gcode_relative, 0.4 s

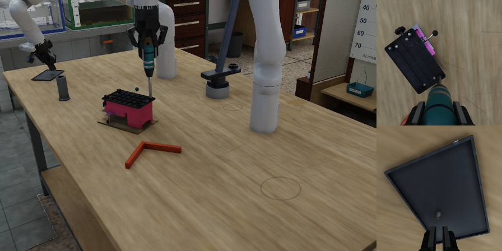R 511 -659 47, -33 -17 -93, 44 -90 0, 8. L 365 85 266, 1 0 -100, -99 16 -1, 36. Camera 906 1118 586, -50 -74 -46, -83 56 0

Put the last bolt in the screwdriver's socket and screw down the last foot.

T1 G91 G1 X-0.2 Y-0.2 Z1.9 A0.5 B-0.5 C-0.3 S9.1
T2 G91 G1 X-0.7 Y0.5 Z12.3 A0.0 B0.0 C0.0 S26.6
